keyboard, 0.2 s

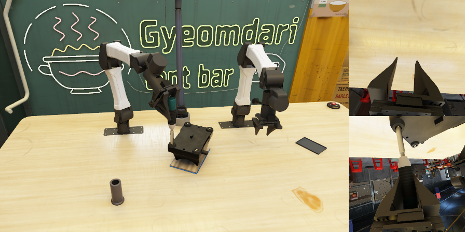R -7 523 914, 56 57 -60, 74 0 68, 31. L 377 640 986, -1 99 -16, 100 0 -2, 45. Camera 761, 0 49 87, 100 -1 0

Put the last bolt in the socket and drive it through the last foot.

R> s1 x11
